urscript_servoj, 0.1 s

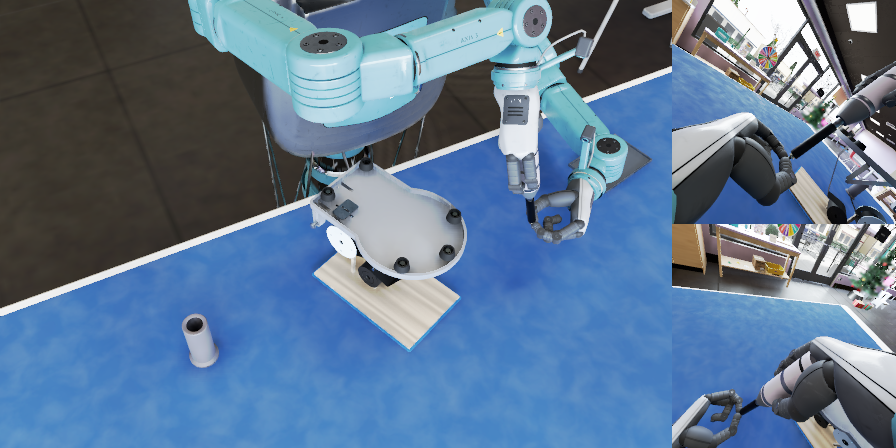R joints 110 -2 -90 93 72 -100 143, 479 80 262, 7 32 -94, 71 -68 -18, 27, tips 7 28 123, 25 68 125, 6 71 125. L joints 17 25 -11 89 107 -57 4, 479 120 109, -22 -97 -12, -98 22 3, 0, tips 18 -41 106, 19 -54 107, 7 -45 63. Torso joints 268. Base. Camera 963 -477 980, -56 28 -78, 44 90 0
servoj([1.9171, -0.0346, -1.5771, 1.6145, 1.2565, -1.7416, 2.4927]) # right
rq_move(184) # right
set_thumb([0.007, 0.028, 0.123]) # right
set_index([0.025, 0.068, 0.125]) # right
set_middle([0.006, 0.071, 0.125]) # right
servoj([0.2935, 0.4446, -0.1874, 1.5517, 1.8709, -0.9904, 0.0670]) # left
rq_move(255) # left
set_thumb([0.018, -0.041, 0.106]) # left
set_index([0.019, -0.054, 0.107]) # left
set_middle([0.007, -0.045, 0.063]) # left
set_torso([0.268])
set_base([0.000, 0.000, 0.0000])

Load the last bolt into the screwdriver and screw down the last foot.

servoj([1.9188, -0.0357, -1.5765, 1.6149, 1.2571, -1.7433, 2.4934]) # right
rq_move(224) # right
set_thumb([0.012, 0.044, 0.119]) # right
set_index([0.024, 0.061, 0.123]) # right
set_middle([0.006, 0.062, 0.122]) # right
servoj([0.2951, 0.4471, -0.1854, 1.5510, 1.8728, -0.9931, 0.0676]) # left
set_thumb([0.020, -0.055, 0.096]) # left
set_index([0.022, -0.041, 0.098]) # left
set_middle([0.007, -0.044, 0.063]) # left
